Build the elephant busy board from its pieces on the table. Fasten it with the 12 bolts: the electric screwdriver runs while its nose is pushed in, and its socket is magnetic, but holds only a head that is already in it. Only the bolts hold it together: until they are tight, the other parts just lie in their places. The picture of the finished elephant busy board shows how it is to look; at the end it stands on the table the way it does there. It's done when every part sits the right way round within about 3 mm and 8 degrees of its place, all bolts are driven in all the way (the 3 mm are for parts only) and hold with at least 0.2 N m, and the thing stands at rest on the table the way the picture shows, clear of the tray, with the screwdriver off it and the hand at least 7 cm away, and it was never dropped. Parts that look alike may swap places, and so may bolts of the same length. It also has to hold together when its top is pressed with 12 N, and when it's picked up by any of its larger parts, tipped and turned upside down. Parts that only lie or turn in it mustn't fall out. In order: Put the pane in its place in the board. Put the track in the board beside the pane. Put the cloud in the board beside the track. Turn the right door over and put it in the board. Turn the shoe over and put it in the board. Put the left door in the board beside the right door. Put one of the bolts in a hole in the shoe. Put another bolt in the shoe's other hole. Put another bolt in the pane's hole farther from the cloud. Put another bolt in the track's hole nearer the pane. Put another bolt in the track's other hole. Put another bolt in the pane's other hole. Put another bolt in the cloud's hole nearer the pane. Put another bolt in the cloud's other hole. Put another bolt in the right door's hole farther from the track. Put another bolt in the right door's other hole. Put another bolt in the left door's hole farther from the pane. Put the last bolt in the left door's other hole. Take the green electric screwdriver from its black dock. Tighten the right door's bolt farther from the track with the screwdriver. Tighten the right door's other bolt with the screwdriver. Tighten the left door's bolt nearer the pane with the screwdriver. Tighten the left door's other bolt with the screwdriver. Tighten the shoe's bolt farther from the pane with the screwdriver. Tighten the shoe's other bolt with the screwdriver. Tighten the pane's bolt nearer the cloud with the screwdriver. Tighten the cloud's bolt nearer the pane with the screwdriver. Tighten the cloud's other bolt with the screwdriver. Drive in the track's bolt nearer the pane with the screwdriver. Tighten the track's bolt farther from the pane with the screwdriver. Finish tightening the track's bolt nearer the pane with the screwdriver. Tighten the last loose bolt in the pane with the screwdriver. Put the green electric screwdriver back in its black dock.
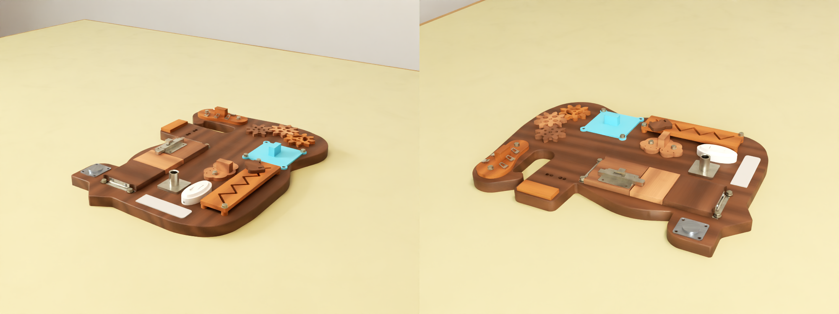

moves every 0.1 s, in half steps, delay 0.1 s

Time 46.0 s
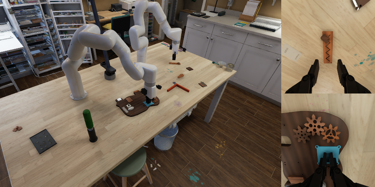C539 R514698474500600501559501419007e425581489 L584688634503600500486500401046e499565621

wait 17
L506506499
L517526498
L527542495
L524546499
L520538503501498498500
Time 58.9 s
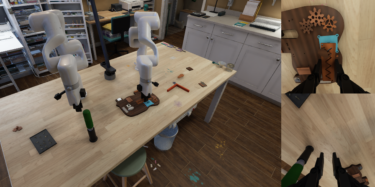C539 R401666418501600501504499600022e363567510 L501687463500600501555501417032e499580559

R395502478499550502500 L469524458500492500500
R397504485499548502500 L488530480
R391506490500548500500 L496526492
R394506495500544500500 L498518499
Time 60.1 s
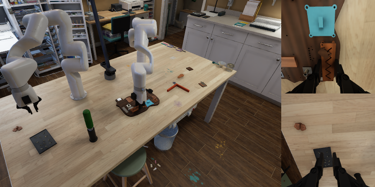C539 R335672418500600500583500556022e368565508 L496695458500600501558501419032e497586552

R405532456499514502500
R409534448499508502500
R419536448499506502500
R431538455
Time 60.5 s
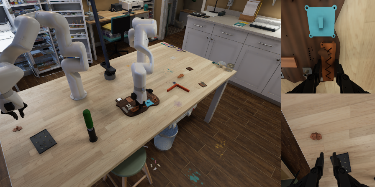C539 R318678410500600500587500550022e370565482 L496694458500600501558501419032e497586552

R456538468499504502500
R478542483
R493534492
R500516497
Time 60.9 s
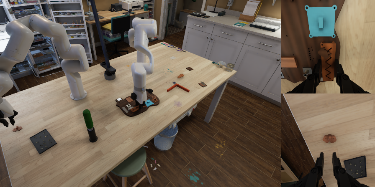C539 R310687404500600500588500547022e371569468 L496694458500600501558501419032e497586552

hold
hold
hold
hold
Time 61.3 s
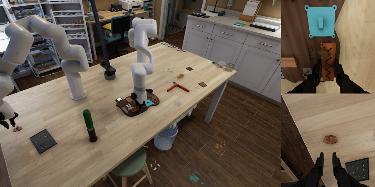C539 R309687404500600500588501547022e371569468 L496694458499600501558501419032e497586552

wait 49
L500502500
L500512500
L498522499
L499520502
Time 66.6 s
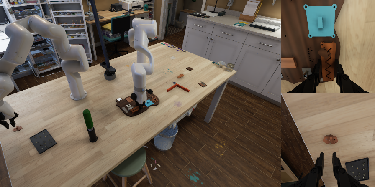C539 R309687404500600500588500547022e371569468 L496697458500600502558502419032e497587551

L498508499497498500500
hold
L499502502500500500500
hold
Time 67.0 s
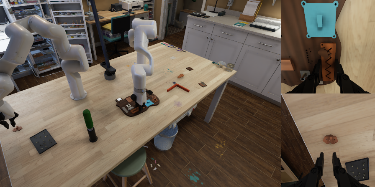C539 R310687404500600500588500547022e371569468 L496697457500600501559501419032e497587551

hold
L500502500
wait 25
R499506504
R498520516500502500500
R496534528500504500500
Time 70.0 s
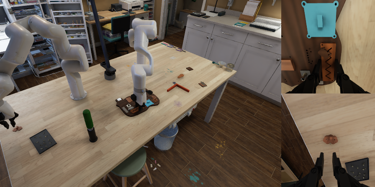C539 R309689405500600500588500547022e371569468 L496697458500600501559501419032e497587551

R494540531500506500500
R495538526
R495534519500504500500
R498524509
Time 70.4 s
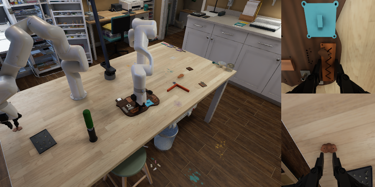C539 R308697411500600500590500544022e370571464 L496697458500600501559501419032e497587551

R500518503
R500514500
R501510498
R498506499
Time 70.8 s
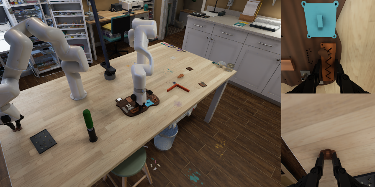C539 R308699411500600500590500544022e370572462 L496697458500600501559501419032e497587551

R500506500
hold
R501502498
hold
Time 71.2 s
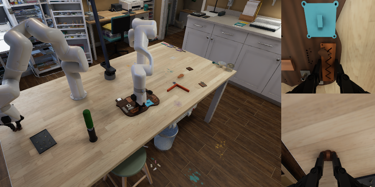C539 R308700411500600500590500544022e370572461 L496697458500600501559501419032e497587551

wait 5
R500500500500500500478
hold
hold
hold
